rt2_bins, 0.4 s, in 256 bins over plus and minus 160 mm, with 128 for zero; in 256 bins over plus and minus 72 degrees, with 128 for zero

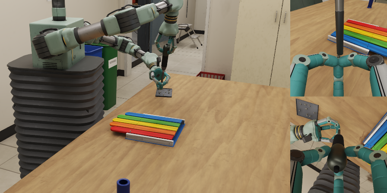R 540 54 1084, -10 23 -97, -26 -94 -20, 28, tips 0 -25 144, 18 10 143, -18 11 143. L 525 98 886, 32 -89 -33, -76 -45 47, 0, tips 0 7 133, 7 -4 133, -7 -4 133. Base. Camera 621 -1565 1421, -10 94 -34, 99 12 2

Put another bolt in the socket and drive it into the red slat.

0 128 128 128 128 128 128 231 128 128 128 128 128 128 128 128 128 127 133 113 131 129 128 255 128 128 128 128 128 128 128 128 128 128 128 128
